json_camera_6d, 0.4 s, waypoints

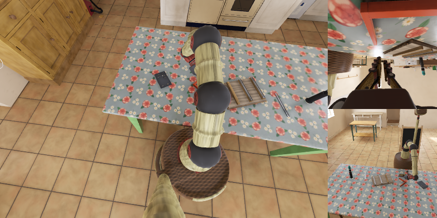R 322 -178 917, 60 79 15, 74 -62 27, 6. Base. Camera 1623, 0 -40 -92
{"arm": {"position": [0.322, -0.178, 0.917], "rotation": [-0.303, 0.054, 0.952, 0.739, -0.617, 0.270], "gripper": 0.006}, "base": [0.000, 0.000, 0.000]}

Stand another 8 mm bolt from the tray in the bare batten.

{"arm": {"position": [0.407, -0.199, 0.924], "rotation": [-0.556, -0.337, 0.760, 0.741, -0.615, 0.269], "gripper": 0.003}, "base": [0.000, 0.000, 0.000]}
